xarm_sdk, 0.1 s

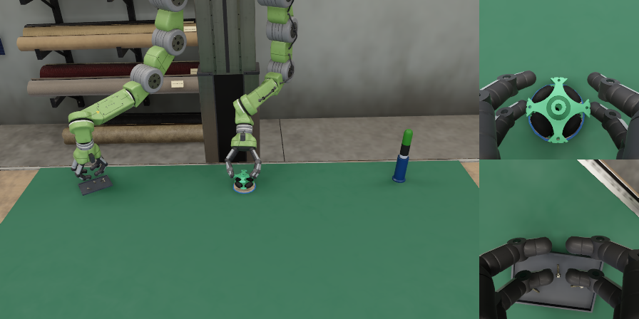R 391 -525 27, -16 -14 -98, -65 76 0, 12, tips 18 -14 130, 18 14 131, -18 14 130, -18 -14 131. L 462 62 63, 67 -5 -74, -8 -100 0, 53, tips 18 37 146, 18 -32 146, -18 -42 147, -18 42 146. Base. Camera 1722 96 963, -83 -3 -55, -1 100 -3
right.set_servo_cartesian([390.6, -524.7, 26.8, -179.8, -12.0, -139.8])
right.set_gripper_position(80)
right.move_thumb(18.4, -13.8, 130.3)
right.move_index(18.4, 14.1, 130.6)
right.move_middle(-18.4, 13.8, 130.3)
right.move_ring(-18.4, -13.9, 130.7)
left.set_servo_cartesian([462.1, 61.9, 63.2, 179.9, -42.1, -4.3])
left.set_gripper_position(355)
left.move_thumb(18.4, 36.7, 146.5)
left.move_index(18.4, -31.9, 145.9)
left.move_middle(-18.4, -41.9, 146.6)
left.move_ring(-18.4, 41.6, 146.4)
base.move(0.0, 0.0, 0.0)

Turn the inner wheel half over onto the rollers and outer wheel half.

right.set_servo_cartesian([390.8, -524.8, 27.1, -179.8, -12.0, -139.8])
right.set_gripper_position(83)
right.move_index(18.4, 14.6, 130.9)
right.move_middle(-18.4, 14.0, 130.4)
right.move_ring(-18.4, -14.1, 130.8)
left.set_servo_cartesian([461.9, 62.1, 61.2, 179.8, -42.1, -4.3])
left.move_thumb(18.4, 36.6, 146.4)
left.move_index(18.4, -31.8, 145.9)
left.move_middle(-18.4, -30.2, 145.6)
left.move_ring(-18.4, 30.8, 145.4)
base.move(0.0, -0.1, 0.0)
